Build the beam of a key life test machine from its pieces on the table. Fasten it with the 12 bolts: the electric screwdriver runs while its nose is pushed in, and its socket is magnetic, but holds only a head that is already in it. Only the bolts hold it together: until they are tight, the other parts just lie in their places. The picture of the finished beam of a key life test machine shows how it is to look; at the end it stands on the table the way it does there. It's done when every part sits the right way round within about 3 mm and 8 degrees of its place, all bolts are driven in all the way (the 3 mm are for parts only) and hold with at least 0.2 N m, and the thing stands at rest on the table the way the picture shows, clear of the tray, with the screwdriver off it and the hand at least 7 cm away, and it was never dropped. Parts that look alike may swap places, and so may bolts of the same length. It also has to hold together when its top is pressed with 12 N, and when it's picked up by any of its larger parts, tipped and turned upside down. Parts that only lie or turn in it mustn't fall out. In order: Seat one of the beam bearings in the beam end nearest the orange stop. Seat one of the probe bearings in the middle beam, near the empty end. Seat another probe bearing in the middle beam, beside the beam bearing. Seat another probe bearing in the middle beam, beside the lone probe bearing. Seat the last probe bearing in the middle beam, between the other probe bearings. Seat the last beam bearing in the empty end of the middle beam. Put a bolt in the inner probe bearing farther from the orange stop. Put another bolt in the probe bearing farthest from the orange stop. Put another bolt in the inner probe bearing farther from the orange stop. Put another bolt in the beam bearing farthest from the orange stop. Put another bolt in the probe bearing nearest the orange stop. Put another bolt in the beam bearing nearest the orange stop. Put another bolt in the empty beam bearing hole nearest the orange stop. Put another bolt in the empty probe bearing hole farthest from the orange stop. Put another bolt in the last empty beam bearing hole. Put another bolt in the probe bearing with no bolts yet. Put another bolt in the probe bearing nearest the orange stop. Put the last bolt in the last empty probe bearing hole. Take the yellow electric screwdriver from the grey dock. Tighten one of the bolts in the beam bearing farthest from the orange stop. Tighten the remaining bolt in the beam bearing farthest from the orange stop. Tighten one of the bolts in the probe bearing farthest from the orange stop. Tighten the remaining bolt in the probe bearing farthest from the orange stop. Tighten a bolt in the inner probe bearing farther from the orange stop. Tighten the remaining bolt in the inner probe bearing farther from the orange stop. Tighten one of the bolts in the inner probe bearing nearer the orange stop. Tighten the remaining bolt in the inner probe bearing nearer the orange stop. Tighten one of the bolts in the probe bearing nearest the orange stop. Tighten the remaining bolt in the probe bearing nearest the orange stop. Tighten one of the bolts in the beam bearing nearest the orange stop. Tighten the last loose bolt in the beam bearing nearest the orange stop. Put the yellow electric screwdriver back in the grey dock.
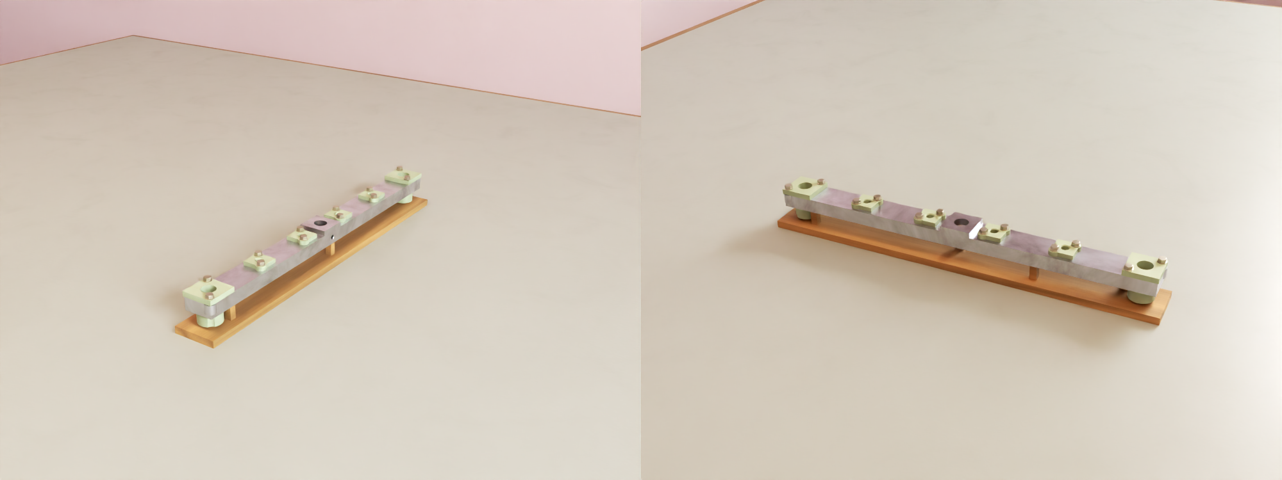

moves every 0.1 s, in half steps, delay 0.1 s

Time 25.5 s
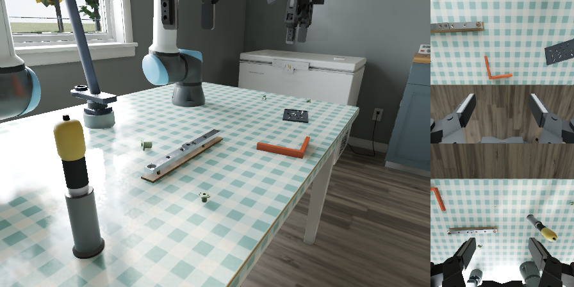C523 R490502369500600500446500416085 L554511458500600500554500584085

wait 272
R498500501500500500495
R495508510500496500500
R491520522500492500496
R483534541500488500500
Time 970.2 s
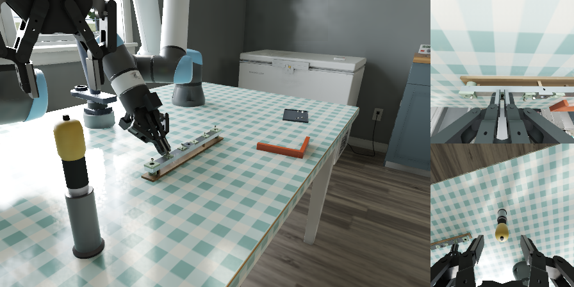C523 R456518337500600501426500433063 L470573417550581469552501586006

hold
hold
hold
hold
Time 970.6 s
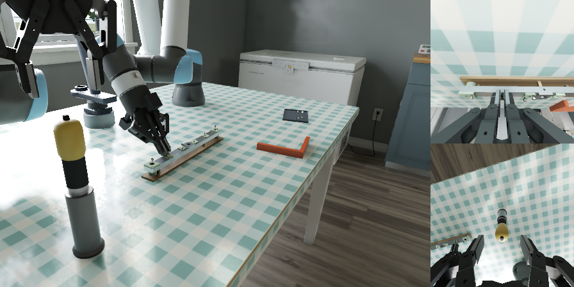C523 R456518337500600501426500433063 L470573417550581469552501586006

hold
hold
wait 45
L498502501
hold
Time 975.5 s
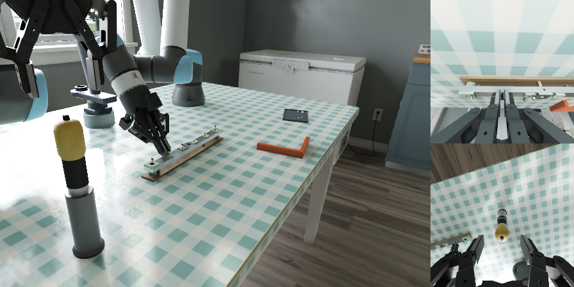C523 R456518337500600501426500433063 L470573417550581469552501586006

L500502500
hold
hold
hold
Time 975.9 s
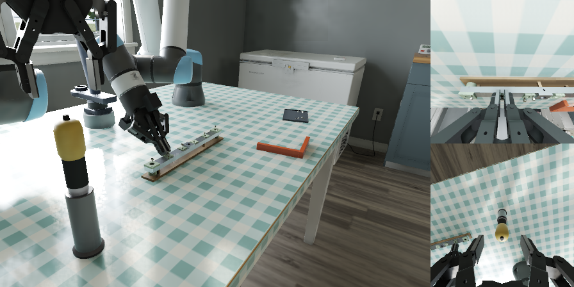C523 R456518337500600501426500433063 L470574417550581469552501586006

L501500502
hold
L500500500
hold
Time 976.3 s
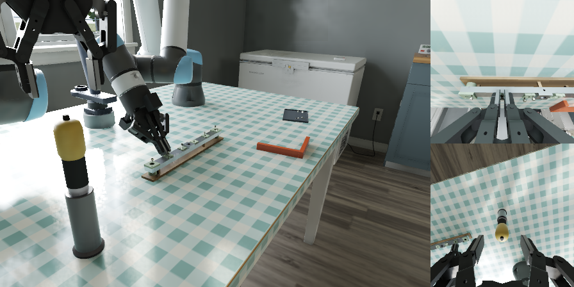C523 R456518337500600501426500433063 L470574417550581469552501585006

L502500499500500500514
L502500499500500500505
hold
hold
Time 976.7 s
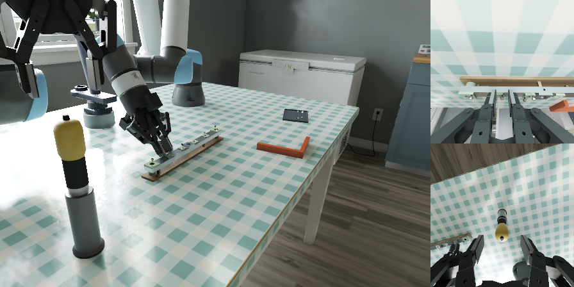C523 R456518337500600501426500433063 L470574417550581469552501586014

hold
L499496498
L497490499
L500478500
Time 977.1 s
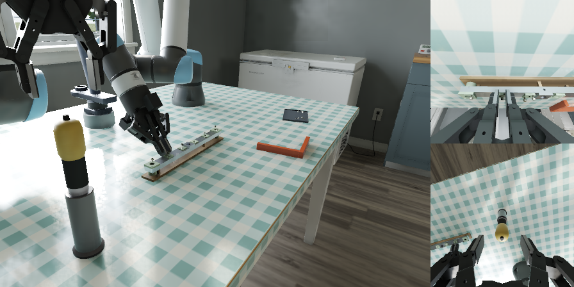C523 R456518337500600501426500433063 L470573417550581469552501586011

L505466504
L516464514502502503500
L530470529505502508500
L549482547511502514500
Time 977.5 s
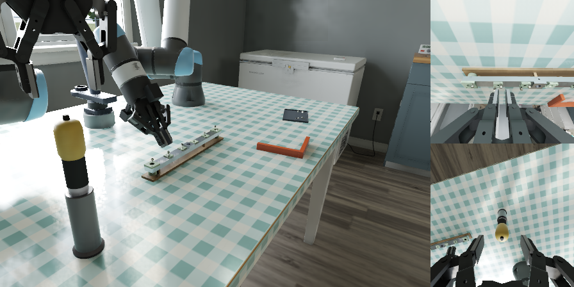C523 R456518337500600501426500433063 L471567418549581469552501585011

L564494561513502518500
L574500569514502519500
L575500571516502521500
L574500572517502520500
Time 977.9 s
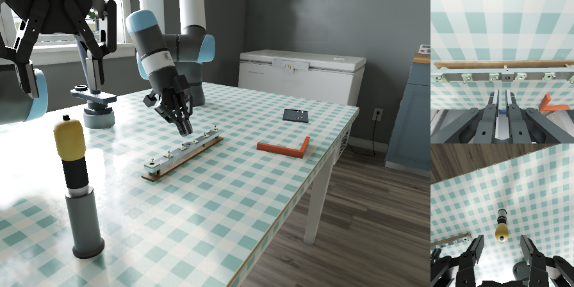C523 R456518337500600501426500433063 L484565430538589475554500584011

L575500571517502520500
L576502568517502520500
L578502564516502521500
L579500566516504521500
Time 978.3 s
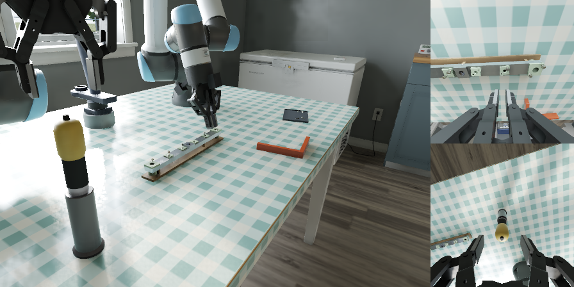C523 R456518337500600501426500433063 L501565446524596485556499583011

L578496567517504520500
L578498571517502520500
L578502571517502520500
L578504571517502520500
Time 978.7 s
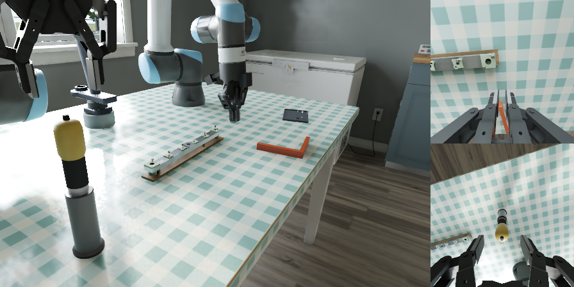C523 R456518337500600501426500433063 L518565461508600496558499581011

L578502567517502520500
L577500563517502520500
L580502563517504520500
L579502566517504520500
